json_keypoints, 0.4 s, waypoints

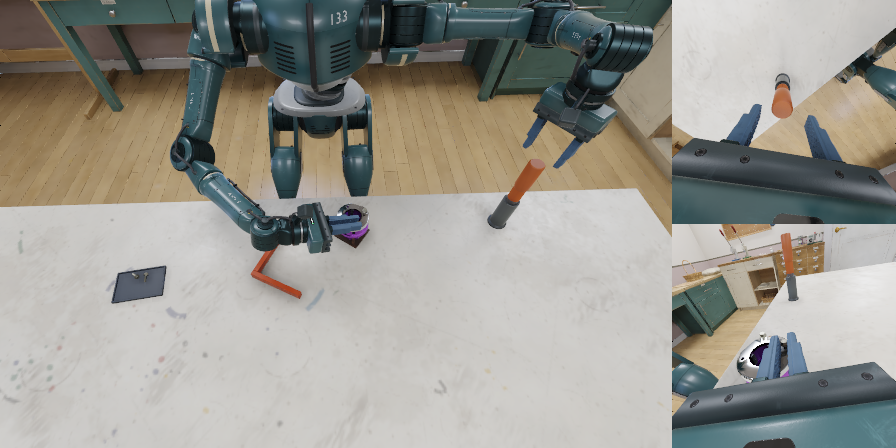R 455 89 93, -24 95 -20, 97 25 5, 11. L 399 473 254, 0 -1 -100, -82 -58 1, 61. Base. Camera 882 42 724, -56 0 -83, 2 100 -1
{"right": {"points": [483.6, -24.9, 117.0, 440.1, 85.3, 92.7, 469.9, 93.1, 94.2]}, "left": {"points": [399.7, 474.1, 374.3, 366.2, 450.1, 254.5, 432.6, 496.8, 254.1]}, "base": [0.0, 0.0, 0.000]}

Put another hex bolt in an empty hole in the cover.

{"right": {"points": [481.9, -24.4, 114.7, 443.3, 87.1, 90.7, 462.6, 92.2, 91.5]}, "left": {"points": [399.5, 473.7, 374.7, 366.0, 449.8, 254.9, 432.5, 496.5, 254.5]}}
